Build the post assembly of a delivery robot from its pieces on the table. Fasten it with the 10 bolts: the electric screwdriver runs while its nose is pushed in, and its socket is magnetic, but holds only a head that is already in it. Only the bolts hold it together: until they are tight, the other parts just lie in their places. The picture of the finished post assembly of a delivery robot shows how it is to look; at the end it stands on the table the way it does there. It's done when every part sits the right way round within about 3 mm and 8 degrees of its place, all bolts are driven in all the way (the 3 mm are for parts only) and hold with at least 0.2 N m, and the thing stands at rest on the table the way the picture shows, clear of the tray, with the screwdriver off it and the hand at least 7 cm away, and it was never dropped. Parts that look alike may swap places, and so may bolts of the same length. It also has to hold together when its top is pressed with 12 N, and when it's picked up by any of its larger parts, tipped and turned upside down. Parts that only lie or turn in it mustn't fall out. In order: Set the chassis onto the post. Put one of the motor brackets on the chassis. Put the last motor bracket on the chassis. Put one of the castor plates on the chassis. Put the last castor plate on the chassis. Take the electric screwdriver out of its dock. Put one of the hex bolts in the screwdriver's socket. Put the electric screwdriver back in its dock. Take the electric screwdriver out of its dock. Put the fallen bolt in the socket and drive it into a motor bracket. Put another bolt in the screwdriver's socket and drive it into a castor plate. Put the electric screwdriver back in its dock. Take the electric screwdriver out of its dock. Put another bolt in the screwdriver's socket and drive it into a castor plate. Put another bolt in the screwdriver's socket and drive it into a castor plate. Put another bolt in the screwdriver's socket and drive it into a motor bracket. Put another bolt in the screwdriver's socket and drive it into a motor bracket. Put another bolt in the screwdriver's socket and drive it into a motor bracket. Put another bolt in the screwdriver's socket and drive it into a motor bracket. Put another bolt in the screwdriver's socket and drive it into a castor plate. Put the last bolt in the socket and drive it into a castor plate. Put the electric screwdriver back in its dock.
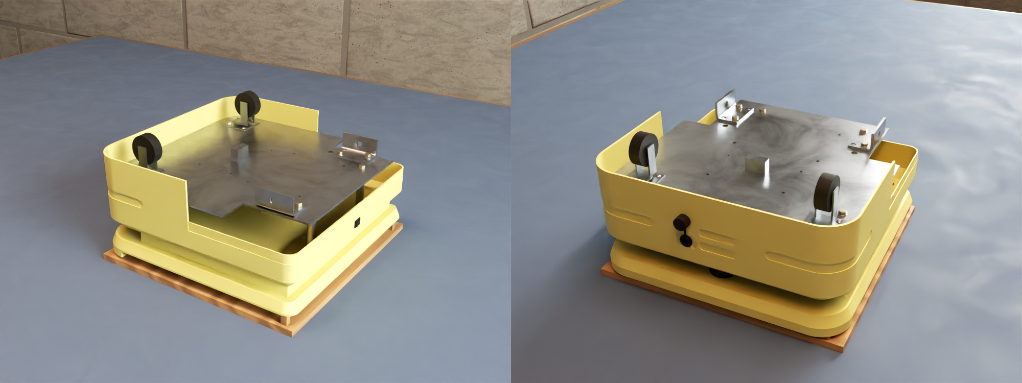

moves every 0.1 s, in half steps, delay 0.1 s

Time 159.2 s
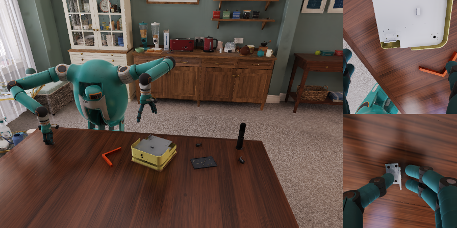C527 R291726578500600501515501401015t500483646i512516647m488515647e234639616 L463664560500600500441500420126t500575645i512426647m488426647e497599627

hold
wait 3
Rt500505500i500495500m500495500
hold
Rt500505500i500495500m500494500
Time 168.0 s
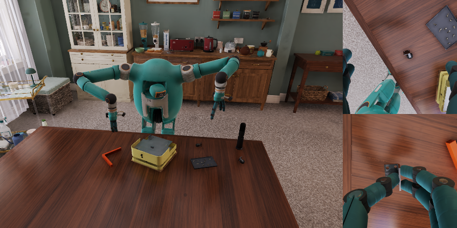C527 R405706588500600501516501401000t500492645i512507646m488507647e343628627 L577664571500600500441500419126t500575645i512426647m488426647e608599637

B492539500
B492538500
B492538500
B493538500
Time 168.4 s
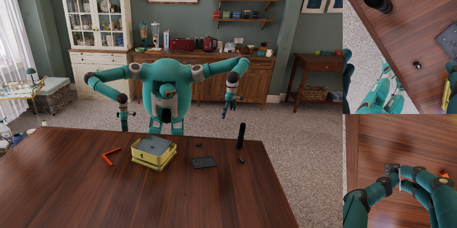C527 R425706590500600501516501401000t500492645i512507646m488507647e365628629 L597664572500600500441500419126t500575645i512426647m488426647e630599639

B493537501
B492536501
B492535500
B493534500
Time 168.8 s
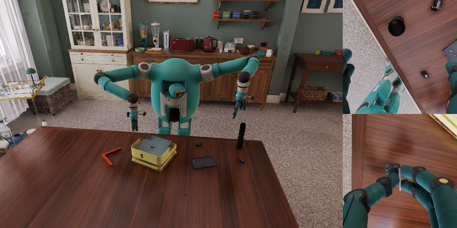C527 R440706591500600501516501401000t500492645i512507646m488507647e378628630 L611664574500600500441500419126t500575645i512426647m488426647e643599640

B494533500
B494532500
B493531500
B493530500
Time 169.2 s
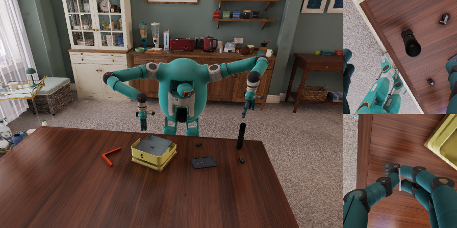C527 R455706592500600501516501401000t500492645i512507646m488507647e393628631 L626664575500600500441500419126t500575645i512426647m488426647e658599642

B494529500
B495527500
B495525500
B495524500
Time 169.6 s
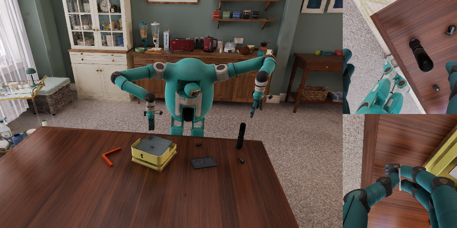C527 R467706594500600501516501401000t500492645i512507646m488507647e406628632 L639664576500600500441500419126t500575645i512426647m488426647e671599643

B495523500
B496522500
B496520500
B496518500
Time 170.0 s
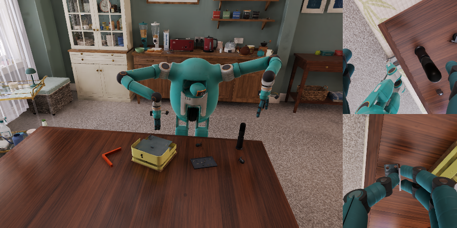C527 R478706595500600501516501401000t500492645i512507646m488507647e416628633 L649664577500600500441500419126t500575645i512426647m488426647e681599644

B496516500
B497515500
B498513500
B498511500
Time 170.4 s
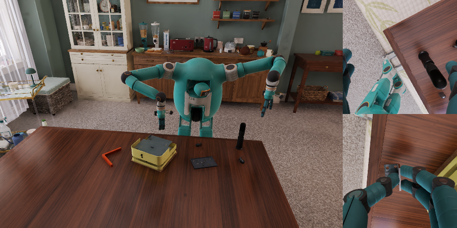C527 R485706595500600501516501401000t500492645i512507646m488507647e424628634 L656664578500600500441500419126t500575645i512426647m488426647e689599645

B498510500
B498508500
B499506501
B499504501
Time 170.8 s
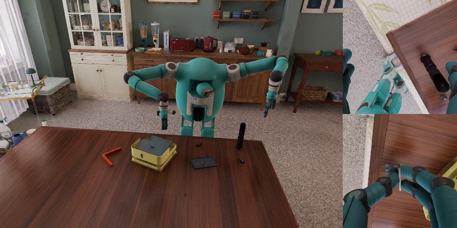C527 R489706596500600501516501401000t500492645i512507646m488507647e428628634 L660664579500600500441500419126t500575645i512426647m488426647e693599645

hold
hold
hold
hold
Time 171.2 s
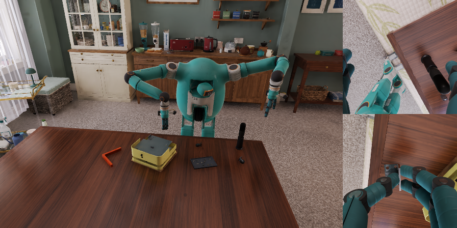C527 R489706596500600501516501401000t500492645i512507646m488507647e429628634 L661664579500600500441500419126t500575645i512426647m488426647e694599645

hold
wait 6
E498500
E483501
E456501
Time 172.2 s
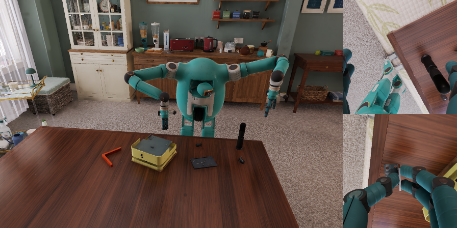C527 R490706596500600501516501401000t500492645i512507646m488507647e429628634 L661664579500600500441500419126t500575645i512426647m488426647e694599645

E424502
E393502
E369503
E354503
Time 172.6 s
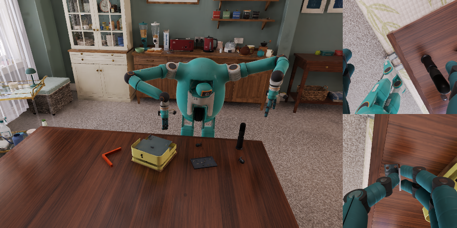C527 R490706596500600501516501401000t500492645i512507646m488507647e429628634 L661664579500600500441500419126t500575645i512426647m488426647e694599645

E349504
E356504
E373503
E399502
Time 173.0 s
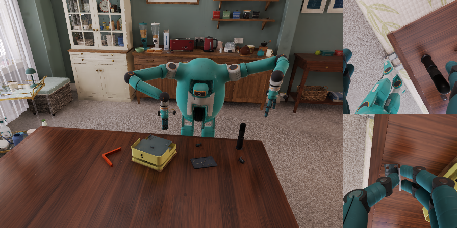C527 R490706596500600501516501401000t500492645i512507646m488507647e429628634 L661664579500600500441500419126t500575645i512426647m488426647e694599645

E433501
hold
hold
hold
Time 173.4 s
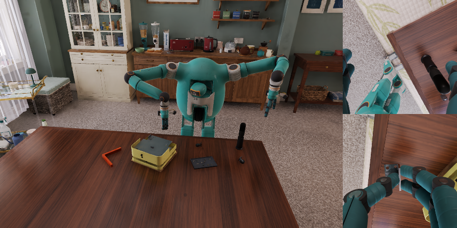C527 R490706596500600501516501401000t500492645i512507646m488507647e429628634 L661664579500600500441500419126t500575645i512426647m488426647e694599645

hold
hold
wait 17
R501498499500506500500
R502492496500516500500
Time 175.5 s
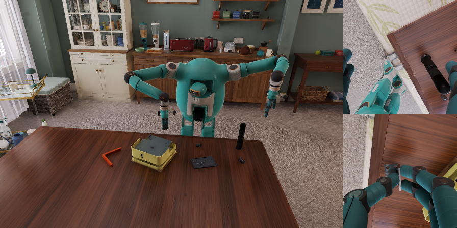C527 R490706596500600501516501401000t500492645i512507646m488507647e429628634 L661664579500600500441500419126t500575645i512426647m488426647e694599645

R502484490500530500500
R502478485500546500500
R504474480500558500500
R504474480500562500500
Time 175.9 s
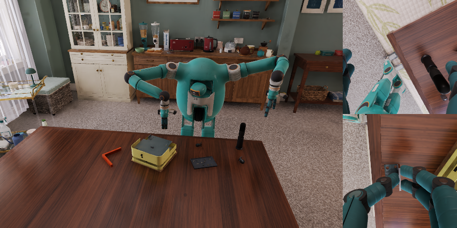C527 R490703594500600501494501400000t500492645i512507646m488507647e430627634 L661664579500600500441500419126t500575645i512426647m488426647e694599645

R503476482500562500500
R503478482500562500500
R503480482500562500500
R505482482500562500500
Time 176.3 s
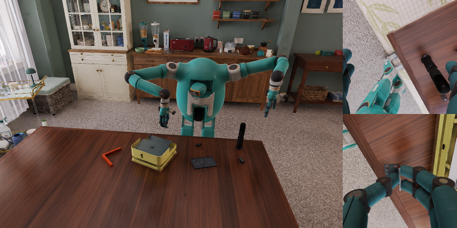C527 R491698589501600501448501414000t500492645i512507646m488507647e431626632 L661664579500600500441500419126t500575645i512426647m488426647e694599645

R503486482500562500500e508492488
R503490482500562500500
R503492482500562500500
R504494483500562500500
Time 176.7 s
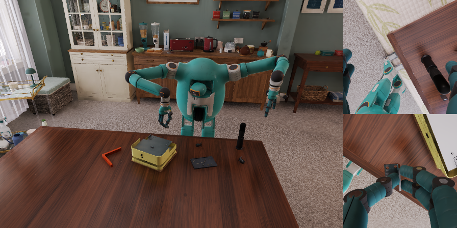C527 R491695585501600500415501448000t500492645i512507646m488507647e432625630 L661664579500600500441500419126t500575645i512426647m488426647e694599645

R504498483500562500500
R503500482500562500500
R504500480500562500500
R505500482500562500500
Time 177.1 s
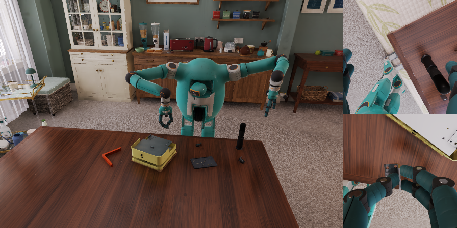C527 R492694581502600500400502493000t500492645i512507646m488507647e433626628 L661664579500600500441500419126t500575645i512426647m488426647e694599645

R504498483500562500500
R504498483501562499500
R503500482501560499500e509498489
R503500482500562500500
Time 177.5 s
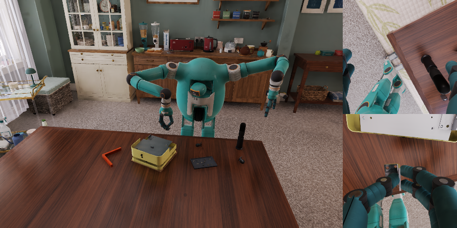C527 R493694577502600500408502539000t500492645i512507646m488507647e435628625 L661664579500600500441500419126t500575645i512426647m488426647e694599645

R504500480500562500500
R505500482501562499500
R503500482501564499500
R503500482500562500500
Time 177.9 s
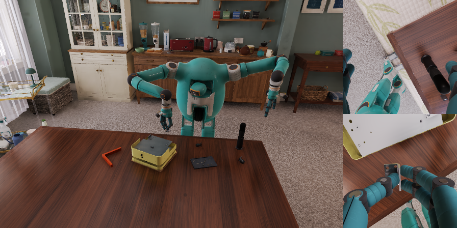C527 R494694573502600500436502577000t500492645i512507646m488507647e437628623 L661664579500600500441500419126t500575645i512426647m488426647e694599645

R504500483500562500500
R504500483501562499500
R503500482501562499500
R504500480501562499500
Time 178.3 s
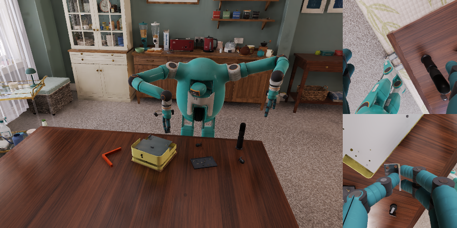C527 R495694569503600499479501598000t500492645i512507646m488507647e439629621 L661664579500600500441500419126t500575645i512426647m488426647e694599645

R504500480501562499500
R504500480501562499500
R504498480500562500500
R503498482500562500500e511496488
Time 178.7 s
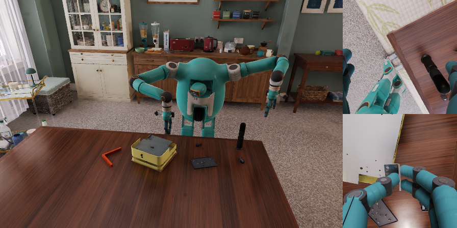C527 R495694565503600499526500596000t500492645i512507646m488507647e441631618 L661664579500600500441500419126t500575645i512426647m488426647e694599645

R504500480501562499500
R504502480501562499500
R505500482501562499500
R505498482501562499500
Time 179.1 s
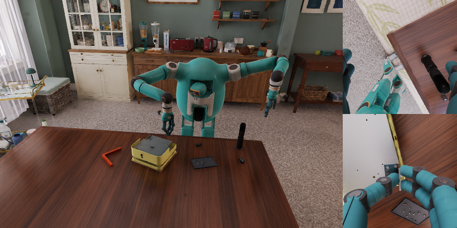C527 R496694561503600499568499574000t500492645i512507646m488507647e443631616 L661664579500600500441500419126t500575645i512426647m488426647e694599645

R505498482501562499500
R504500480501562499500
R503498482501562499500
R504498483501562499500
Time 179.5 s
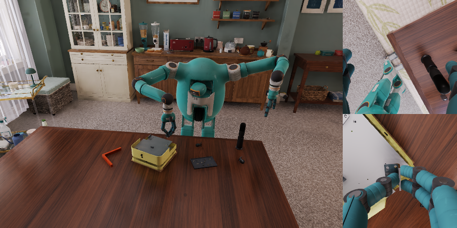C527 R497694557504600498594497534000t500492645i512507646m488507647e446632613 L661664579500600500441500419126t500575645i512426647m488426647e694599645

R503496482501562499500
R503496482503562497500
R503502482503562497500
R503512482501560499500
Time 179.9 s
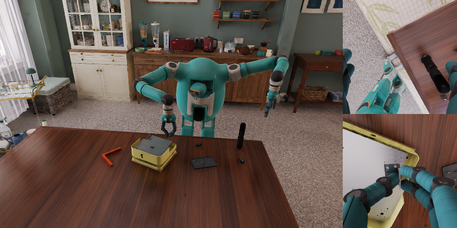C527 R498693553504600498599496487000t500492645i512507646m488507647e448633611 L661664579500600500441500419126t500575645i512426647m488426647e694599645

R504524486500546500500
R503534495500526500500
R500534500
R500524500500502500500
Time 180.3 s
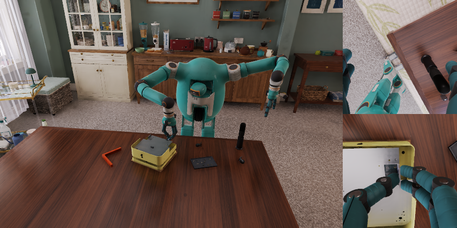C527 R499698550504600498589495455000t500492645i512507646m488507647e450636610 L661664579500600500441500419126t500575645i512426647m488426647e694599645

R500514500
R500506500
hold
hold
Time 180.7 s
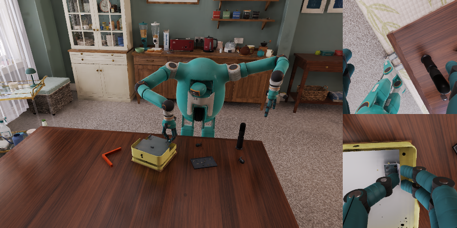C527 R499701550504600498589495454000t500492645i512507646m488507647e451637610 L661664579500600500441500419126t500575645i512426647m488426647e694599645

hold
hold
hold
R500500500
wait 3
R500502500
R501508501
R501512501
R501512501
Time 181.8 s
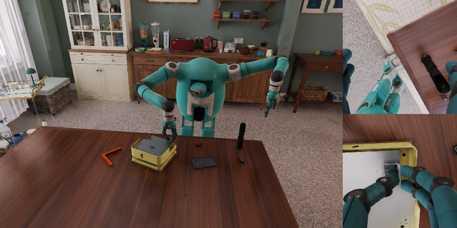C527 R499703550504600498589495454000t500492645i512507646m488507647e451638610 L661664579500600500441500419126t500575645i512426647m488426647e694599645

R501508501
R501504501499500499500
hold
R499500499
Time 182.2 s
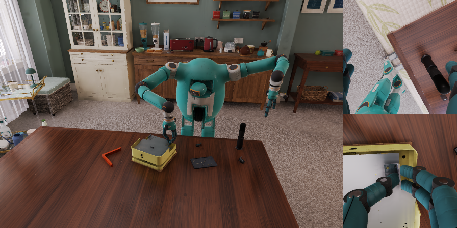C527 R499704550505600497589495454000t500492645i512507646m488507647e451639610 L661664579500600500441500419126t500575645i512426647m488426647e694599645

hold
hold
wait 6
R499502499500502500500
R499504499
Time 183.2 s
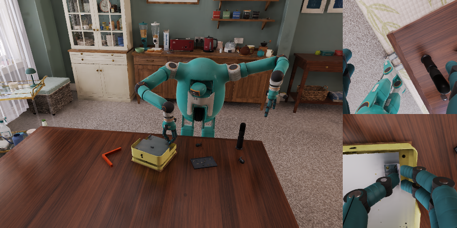C527 R499704550505600497589495454000t500492645i512507646m488507647e451639610 L661664579500600500441500419126t500575645i512426647m488426647e694599645

R499504499
R497504500
R497504500
R499504501t500507497
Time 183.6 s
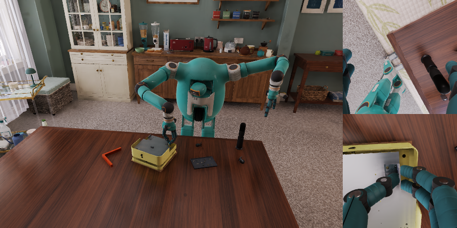C527 R499705550505600497588494453000t500492645i512507646m488507647e451639610 L661664579500600500441500419126t500575645i512426647m488426647e694599645

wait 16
Rt500504499i500497499m500496499
Rt500501500i500499500m500499500
Rt500498500i500502500m500501500
Rt500496500i500504500m500504500
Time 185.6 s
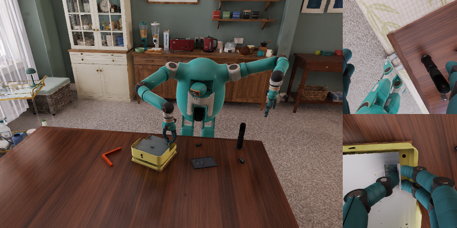C527 R499705550505600497588495453000t500492645i512507647m488507647e451639611 L661664579500600500441500419126t500575645i512426647m488426647e694599645

Rt500494500i500505500m500506500
Rt500495500i500504500
Rt500495500i500503500
Rt500498500
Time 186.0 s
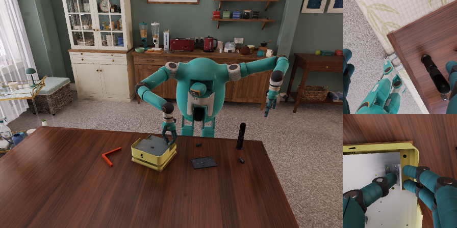C527 R499705550505600497588495453008t500487645i512512647m488512647e451639611 L661664579500600500441500419126t500575645i512426647m488426647e694599645

hold
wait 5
R500496500
R500488500t500495501i500505500m500506500
R499472501t500487501i500514500m500514500
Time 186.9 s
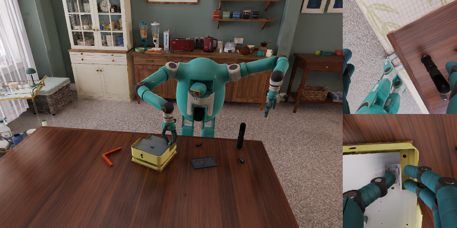C527 R499705550505600497588495453011t500485645i512514647m488513647e451639611 L661664579500600500441500419126t500575645i512426647m488426647e694599645

R499456501t500487500m500514500
R501442499e496464496
R501438499i500504500
R500446500
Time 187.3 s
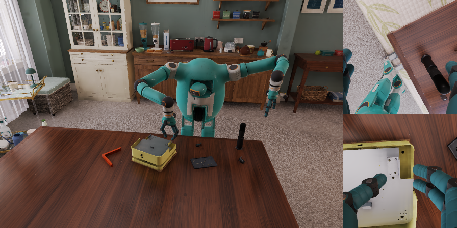C527 R498694550505600497588494453038t500472645i512527647m488527647e450634610 L661664579500600500441500419126t500575645i512426647m488426647e694599645

R500462500t500499500
R500482500
hold
R499500499
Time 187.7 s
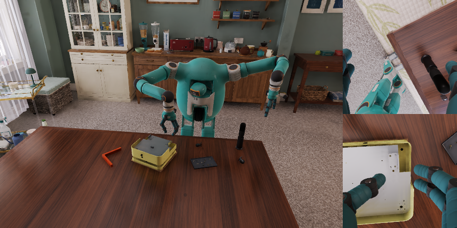C527 R499687550505600497588494453039t500471645i512528647m488528647e449630610 L661664579500600500441500419126t500575645i512426647m488426647e694599645

hold
hold
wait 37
R497500503500498500500 L492504499500506500500t500492500i500509500m500509500
R494498505500496500500 L475510498500516500500t500488500i500512500m500512500
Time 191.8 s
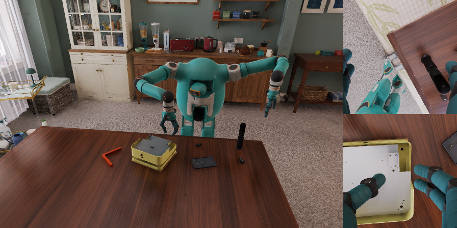C527 R498687550505600497588495454040t500471645i512528647m488528647e449630610 L661664579500600500441500419126t500575646i512426647m488426647e694599645

R487494512500494500500 L452520497500530497500t500489500i500511500m500511500
R479492519499490501500 L431528497499546496500t500492500i500511500m500511500
R470488526500484503500 L417528496500558497500t500493500i500511500m500511500
R464484535501480501500 L409520497500562497500t500494500i500511500m500511500
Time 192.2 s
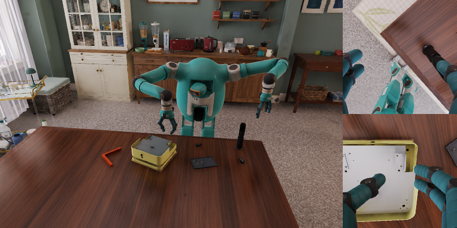C527 R495686553504600497591495459040t500471645i512528647m488528647e446629613 L649669578502600499421501439101t500561646i512442647m488442647e694602639

R462484539500478500500 L408512499502562496500t500494500i500511500m500511500
R462484539500478500500 L408506499502562496500t500493499i500511496m500511496
R462484536501478501500 L408502496502562496500t500492500i500511492m500511492e461518420
R462486536501480501500 L408500496502562496500t500492500i500513485m500513485
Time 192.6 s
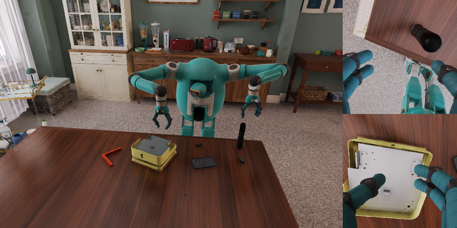C527 R486682562504600498597496475040t500471645i512528647m488528647e439626620 L629671578505600499402505483078t500552646i512457645m488457645e689608622

R462486536500480503500 L409500497502562496500t500491496i500512487m500512487
R462486536500478503500 L411500502503562497500t500491493i500509492m500509492
R461482537500478500500 L411498502504560496500t500491489i500503497m500503497
R458480537500478500500 L408498499503560495500t500488487i500502499m500502499
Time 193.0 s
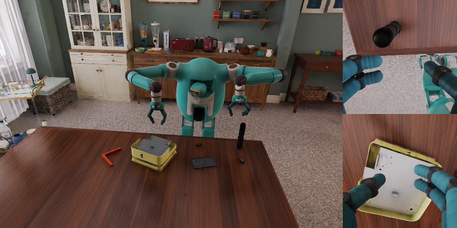C527 R478679570503600498600497491040t500471645i512528647m488528647e432622629 L609671577507600498405508530052t500541641i512471631m488471631e677612605

R458482537501478501500 L407500497503562495500t500490491i500502500m500502500
R458484537501478501500 L409502497504562496500t500494499i500502500m500502500e414506442
R458484537501480501500 L414504496506562495500t500497504i500507498m500507498
R459484539501480501500 L412502495506562495500t500489499i500513495m500513495
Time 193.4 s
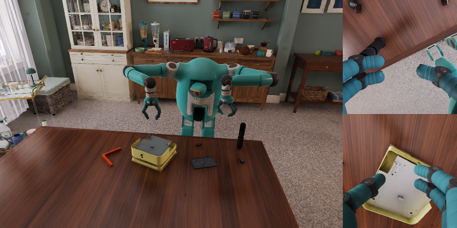C527 R467674579502600498599498510040t500471645i512528647m488528647e426616643 L586671577511599497434510575038t500529633i512474630m488474630e654615587

R459484539501478501500 L414514496506560495500t500483492i500515494m500515494
R461484537501478501500 L415534498506558495500t500502496i500494502m500494502
R461484537500478500500 L422552499506554498500t500508500
R459484539500478500500 L431564500506550498500i500489504m500489504
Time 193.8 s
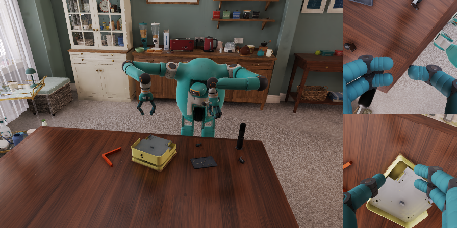C527 R460671586501600499597499524040t500471645i512528647m488528647e424613651 L570676576514599497469508595024t500522628i512481628m488481628e639618581

R461482537500478503500 L436574500504544496500
R464484537501480501500 L443580502503536497500
R462484539501480501500 L449586503504532499500
R461482537501478501500 L456584502503528497500
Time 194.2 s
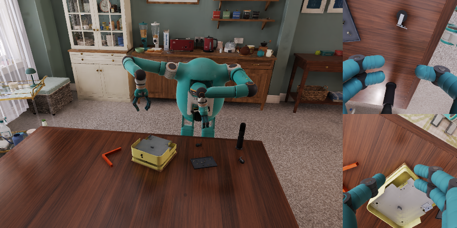C527 R451668595501600499592500540040t500471645i512528647m488528647e422606663 L556693576515599496500504600037t500528630i512473630m488473630e623627579

R464482535500480500500 L459584502501528499500
R467488529500484500500 L460586503503526500500
R476492524501486501500 L467576502503522500500
R485494513501490501500 L477554501501516499500
